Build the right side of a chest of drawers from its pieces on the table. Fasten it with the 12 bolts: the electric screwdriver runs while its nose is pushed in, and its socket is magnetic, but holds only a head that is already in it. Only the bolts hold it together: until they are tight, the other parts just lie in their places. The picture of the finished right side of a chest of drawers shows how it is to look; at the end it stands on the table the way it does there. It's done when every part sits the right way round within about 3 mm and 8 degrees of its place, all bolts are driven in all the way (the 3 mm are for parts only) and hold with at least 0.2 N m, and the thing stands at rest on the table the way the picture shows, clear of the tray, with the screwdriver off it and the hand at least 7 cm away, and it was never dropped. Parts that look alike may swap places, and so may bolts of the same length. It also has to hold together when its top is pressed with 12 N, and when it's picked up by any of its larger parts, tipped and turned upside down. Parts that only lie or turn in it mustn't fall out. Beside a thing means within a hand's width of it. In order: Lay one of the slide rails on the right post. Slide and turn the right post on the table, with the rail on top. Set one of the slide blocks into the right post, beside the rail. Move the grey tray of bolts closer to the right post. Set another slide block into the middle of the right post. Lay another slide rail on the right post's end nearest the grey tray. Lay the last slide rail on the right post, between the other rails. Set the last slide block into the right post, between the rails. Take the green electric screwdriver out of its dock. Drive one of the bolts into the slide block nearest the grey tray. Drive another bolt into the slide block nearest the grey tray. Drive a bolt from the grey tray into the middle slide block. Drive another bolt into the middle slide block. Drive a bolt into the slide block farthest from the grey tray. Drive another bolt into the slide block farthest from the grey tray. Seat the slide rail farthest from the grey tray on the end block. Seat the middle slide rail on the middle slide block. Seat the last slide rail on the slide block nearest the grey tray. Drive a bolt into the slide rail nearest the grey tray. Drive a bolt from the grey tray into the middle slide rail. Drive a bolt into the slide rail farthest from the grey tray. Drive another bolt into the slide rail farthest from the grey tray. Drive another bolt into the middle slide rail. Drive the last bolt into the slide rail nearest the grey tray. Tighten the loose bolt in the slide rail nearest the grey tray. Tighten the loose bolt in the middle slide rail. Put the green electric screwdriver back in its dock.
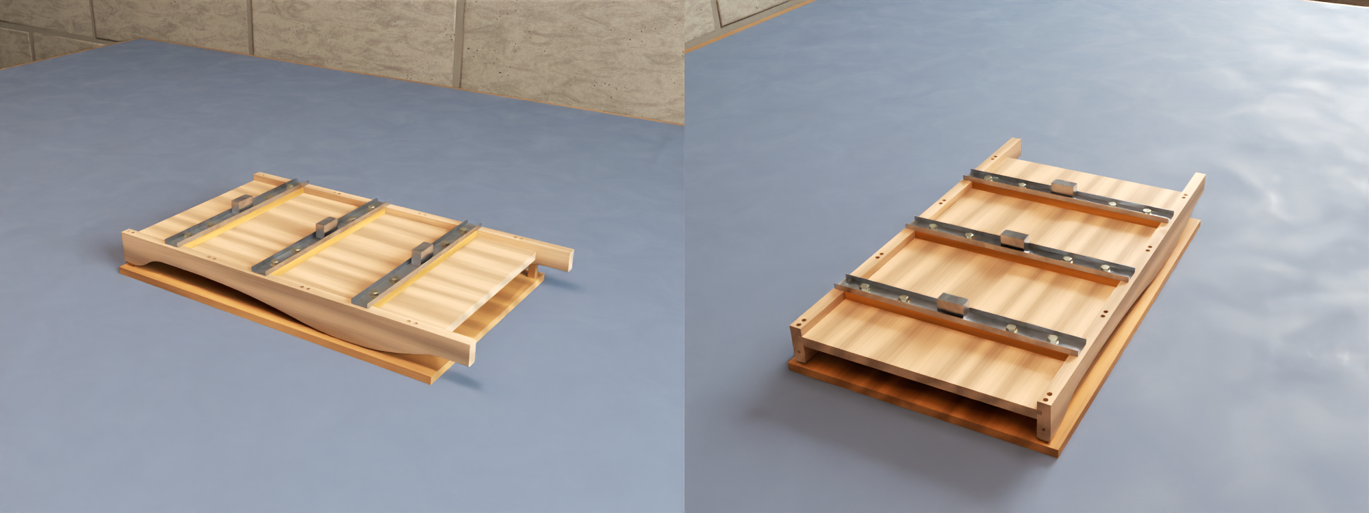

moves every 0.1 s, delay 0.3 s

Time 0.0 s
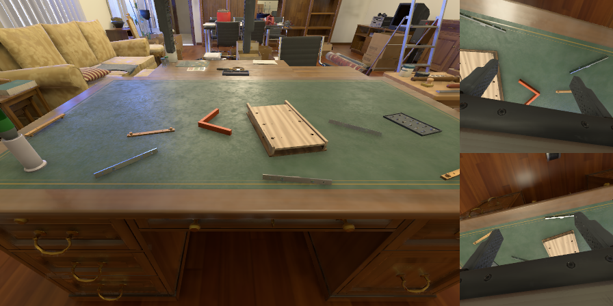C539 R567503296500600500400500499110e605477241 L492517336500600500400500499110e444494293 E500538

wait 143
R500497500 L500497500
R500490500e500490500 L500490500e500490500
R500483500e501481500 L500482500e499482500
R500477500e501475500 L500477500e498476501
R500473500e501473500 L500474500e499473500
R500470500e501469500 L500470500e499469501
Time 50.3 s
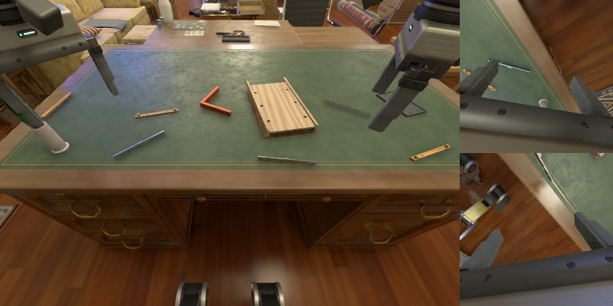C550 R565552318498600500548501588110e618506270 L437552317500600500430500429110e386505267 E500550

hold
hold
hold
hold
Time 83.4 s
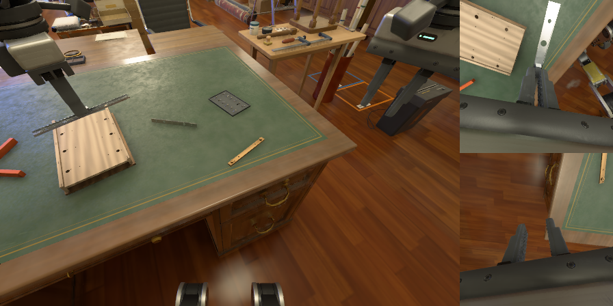C550 R565553318501600500428500570030e617500268 L430559322500600499569499428006e386503265 E500550

L463534520500505501500
L465534518500505500500e498518505
L469533515501504500500
L475531512501503500500
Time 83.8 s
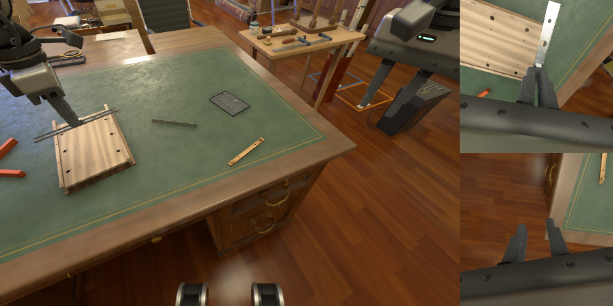C550 R565553318501600500428500570030e617500268 L414573330501600499563499422006e383512265 E500550

L484528509
L491524506501501500500
L496518503
L499512501
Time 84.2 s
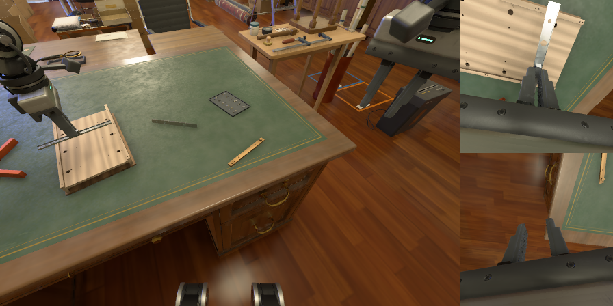C550 R565553318501600500428500570030e617501268 L400588336501600499558499419006e382519268 E500550

L500505500
hold
hold
hold
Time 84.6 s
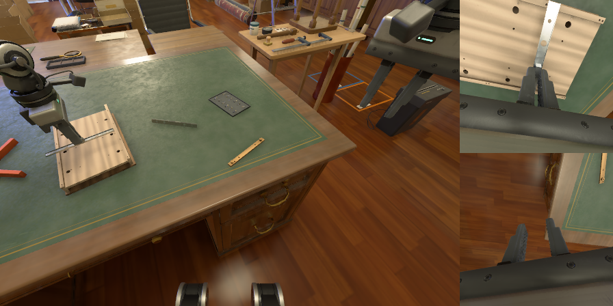C550 R565553318501600500428500570030e617501268 L398596338501600500557500418006e383522270 E500550

hold
L500500500
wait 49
L500504501499501501500
L500509502
L499514504499500500500
L498516504499500500500
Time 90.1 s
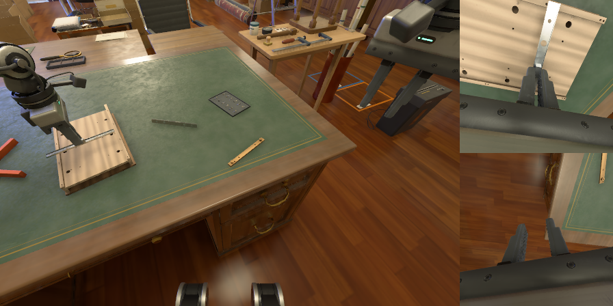C550 R565553318501600500428500570030e617501268 L398596338501600500557500418006e383522270 E500550

L498515503
L499513502
L500509501500500500500
L500505500
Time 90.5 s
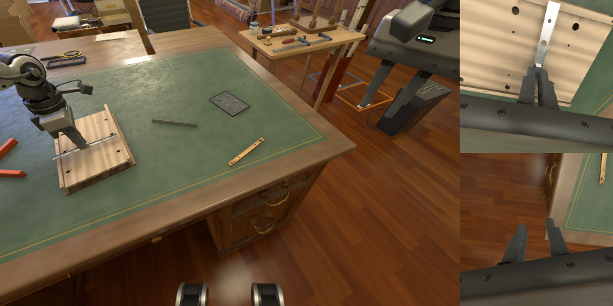C550 R565553318501600500428500570030e617501268 L397603339500600498557498418006e385524273 E500550

hold
hold
hold
hold
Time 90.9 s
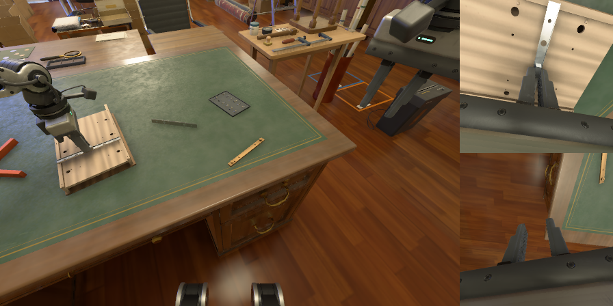C550 R565553318501600500428500570030e617501268 L397606340500600498557499418006e385526274 E500550

hold
hold
L500501500499500501514
L500501500499500501513
hold
L500500500500500500500
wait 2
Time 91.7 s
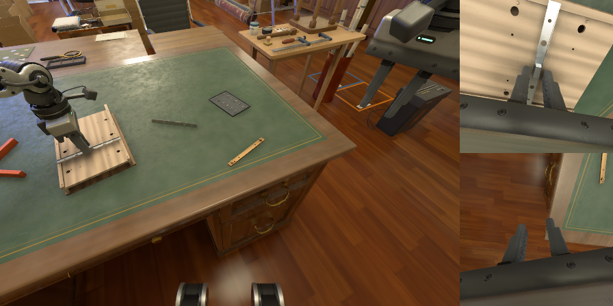C550 R565553318501600500428500570030e617501268 L397606340500600498557498418019e386526274 E500550

L500499500
L500497499
L501492499
L501486500
L501482501
L500479501
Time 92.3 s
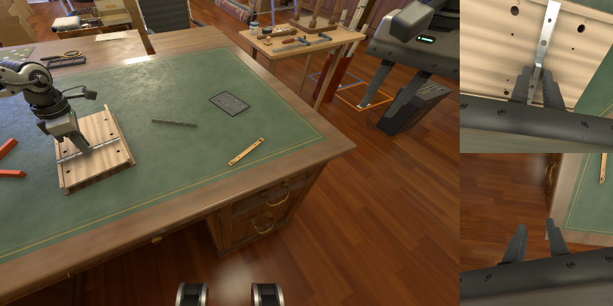C550 R565553318501600500428500570030e617501268 L397606340500600498557498418019e385525274 E500550

L500480501
L500485500
L500492500
L500497500
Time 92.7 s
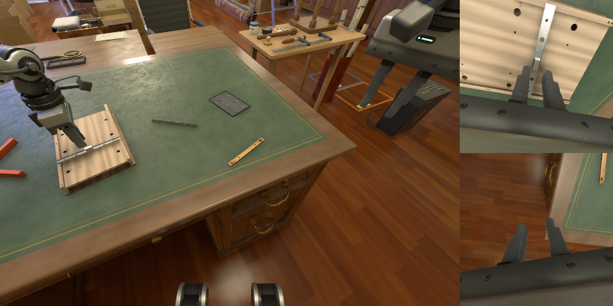C550 R565553318501600500428500570030e617501268 L397598340500600498557499418019e385523273 E500550

hold
hold
hold
hold
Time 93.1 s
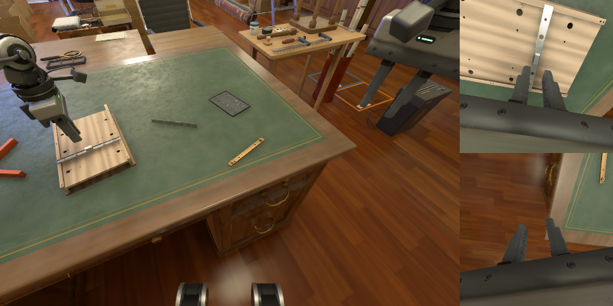C550 R565553318501600500428500570030e617501268 L397594340500600498557498418019e384522272 E500550

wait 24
L500500500500500500506
L499499500500499500500
L498499500500496500500
L496499500500492500500
L494498501500489500500
L492498501500486500500
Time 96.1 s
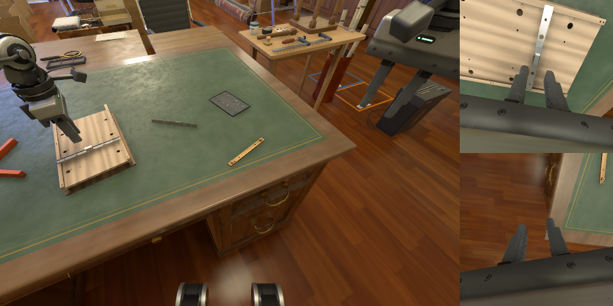C550 R565553318501600500428500570030e617501268 L397594340500600498557498418025e384522272 E500550

L491498501500484500500e500497499
L491498501500483500500
L491498502500483501500
L490498501500482501500
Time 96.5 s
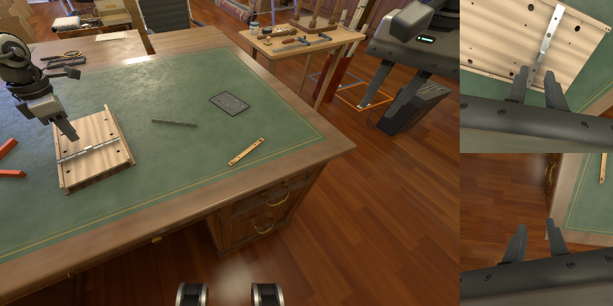C550 R565553318501600500428500570030e617501268 L395593340500600498570498428025e384522272 E500550

L490499500501482500500
L490499500501483500500
L490499501500483500500
L490499502500482500500
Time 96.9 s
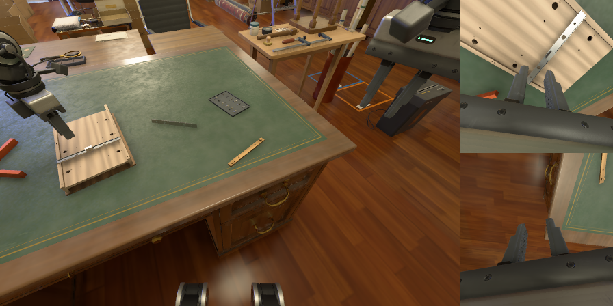C550 R565553318501600500428500570030e617501268 L391592341500600498586499449025e384521272 E500550

L490498501500482501500
L491498501500483501500
L490498501500483500500
L490498502500483500500
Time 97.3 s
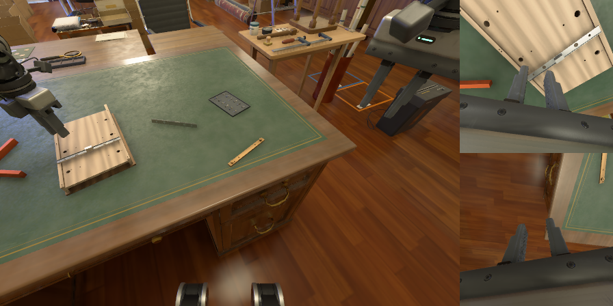C550 R565553318501600500428500570030e617501268 L386592341501600499597499474025e384521271 E500550

L490498502500483500500
L491498502501483500500
L490498501501482501500
L490498501500482501500
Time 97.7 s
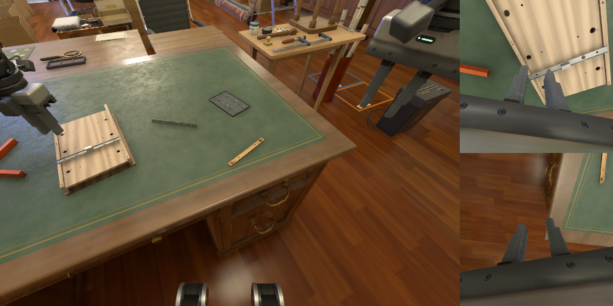C550 R565553318501600500428500570030e617501268 L382591341501600499600499500025e384522271 E500550

L490498501500483500500
L491498501500483500500
L490498500500483500500
L491503500500485500500
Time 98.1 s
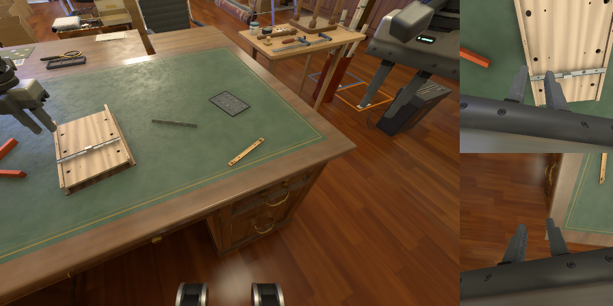C550 R565553318501600500428500570030e617501268 L377590342500600499596500527025e384522272 E500550

L493509500500488500500
L496513500500492501500
L498515501500496501500
L500514501500498500500
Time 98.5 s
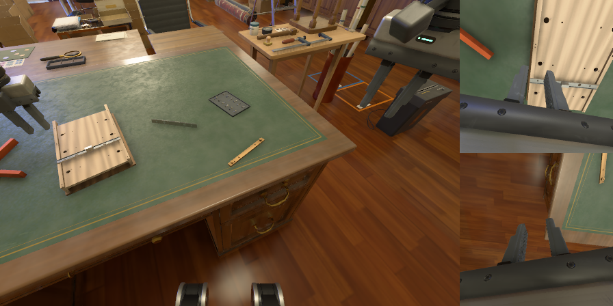C550 R565553318501600500428500570030e617501268 L373590342501600500587499550025e384522272 E500550

L500512501
L500507500
hold
hold
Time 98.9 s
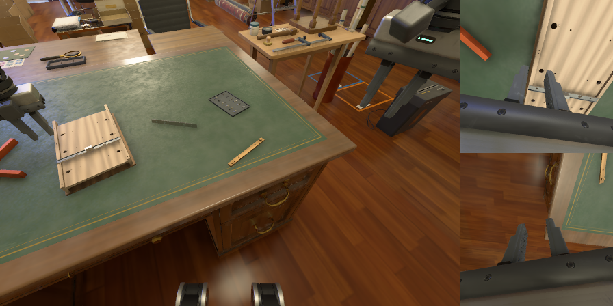C550 R565553318501600500428500570030e617501268 L372596342500600499582500557025e385525273 E500550

hold
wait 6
L500501500
L499505500
L499510500
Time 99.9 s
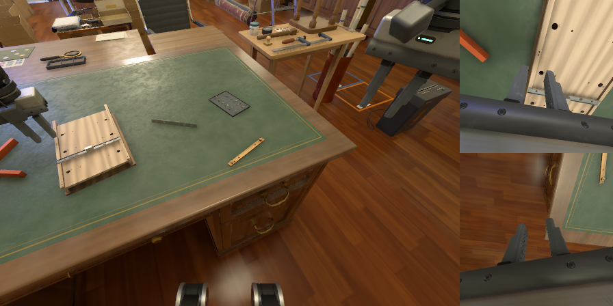C550 R565553318501600500428500570030e617501268 L372598342500600500582500557025e385525274 E500550

L500515501
L500519502
L500518501
L501514500
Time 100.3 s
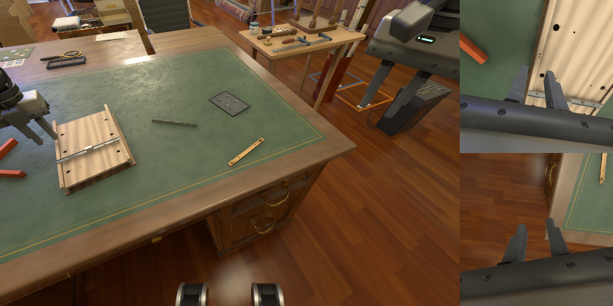C550 R565553318501600500428500570030e617501268 L372600342500600500582500557025e385526274 E500550

L500509499
L499505500
hold
L500501501
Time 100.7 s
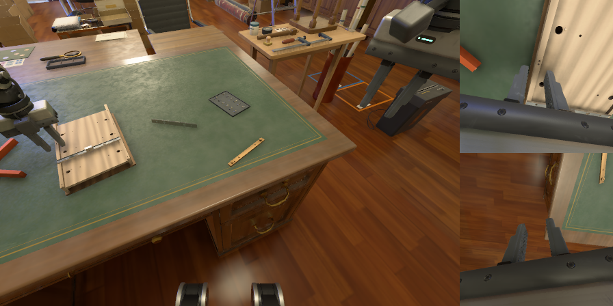C550 R565553318501600500428500570030e617501268 L372607342500600499582500557025e386529276 E500550

L500500500500500500474
L500500500
hold
hold
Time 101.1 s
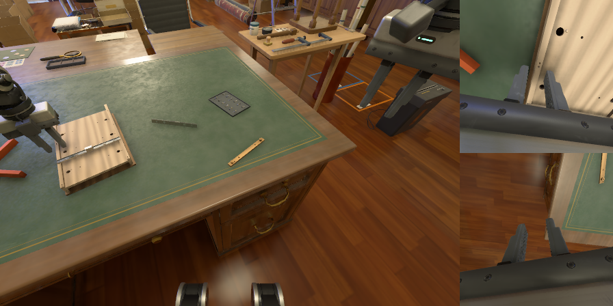C550 R565553318501600500428500570030e617501268 L372608343500600500582500557025e387530276 E500550

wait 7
L500500500500501500500
L500500499500503500500
L499500497500506500500
L499500496500509500500
L499500494500512500500
L500500493500515500500
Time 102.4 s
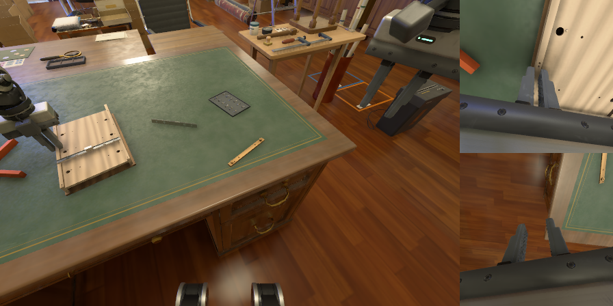C551 R565553318501600500428500570030e617501268 L372608342500600500583500556008e386530276 E500550

L500500493500516500500
L499500492500517500500
L499500492500519500500
L500500492500519500500
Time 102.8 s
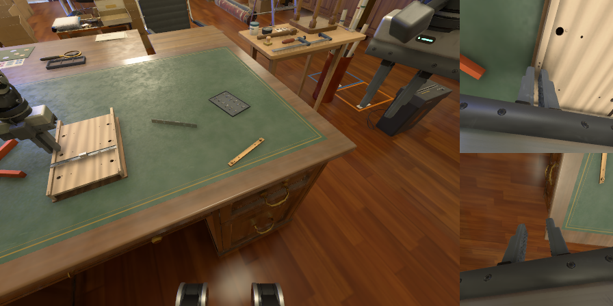C550 R565553318501600500428500570030e617501268 L372608340500600500591500541008e385530273 E500550

L501500493500518500500
L501500493500518500500
L502501493500519500500
L504501492499519500500
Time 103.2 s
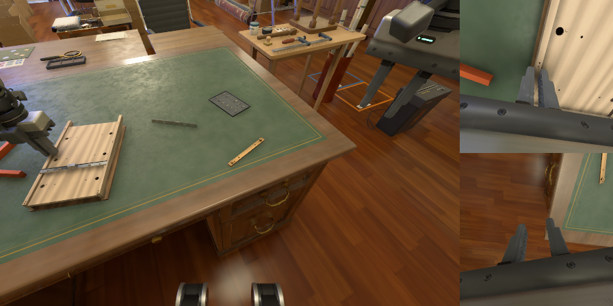C550 R565553318501600500428500570030e617501268 L372608337500600500599500515008e382530270 E500550

L505501491499518500500
L505502491500519500500
L505501490500519500500
L506501490500519500500
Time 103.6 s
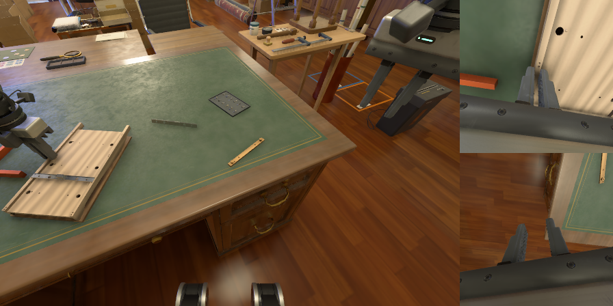C550 R565553318501600500428500570030e617501268 L373608334500600500599500489008e381529266 E500550

L507501490499519500500
L508501491499519500500
L509501490499519500500
L510502490500519500500
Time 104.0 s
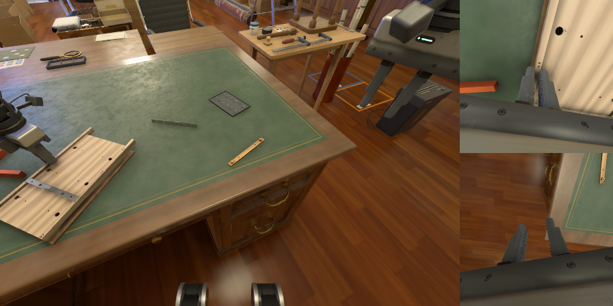C550 R565553318501600500428500570030e617501268 L375608330500600500593500464008e378529262 E500550

L510502489500519499500
L511502488499520499500
L511502487499520500500
L512502486499520500500
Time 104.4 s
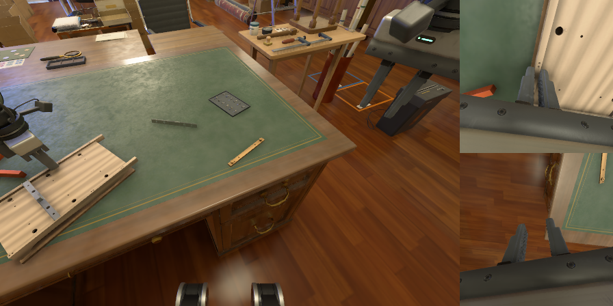C550 R565553318501600500428500570030e617501268 L380608326499600500581501441008e377529258 E500550

L511501487499519500500
L511501489499517500500
L509501491500514500500
L508502493500512500500
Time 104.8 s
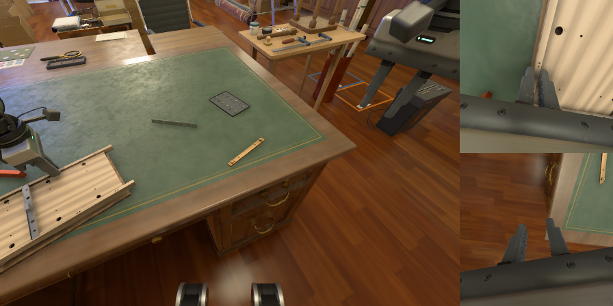C550 R565553318501600500428500570030e617501268 L385608320500600500562500421008e375530253 E500550

L506502495500509500500
L505502496499507499500
L503502498499505499500
hold
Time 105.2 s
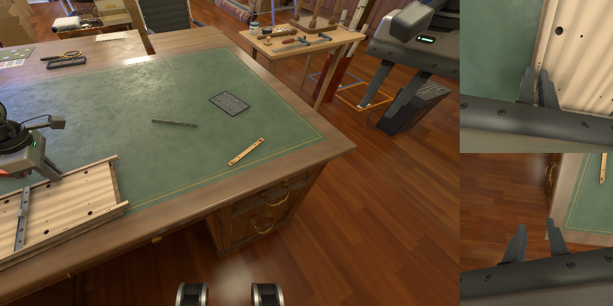C550 R565553318501600500428500570030e617501268 L388608317499600500547501412008e374530250 E500550

hold
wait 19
L501502500500502500518
hold
hold
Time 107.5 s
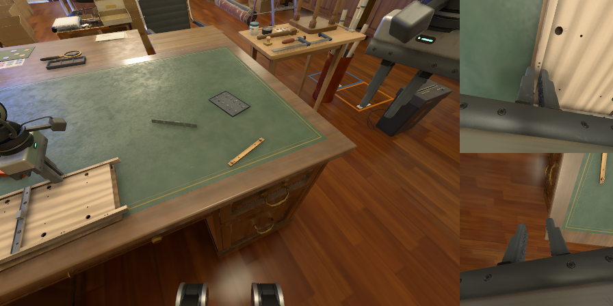C550 R565553318501600500428500570030e617501268 L389608316500600500544500410008e374530250 E500550

hold
hold
hold
L500499500
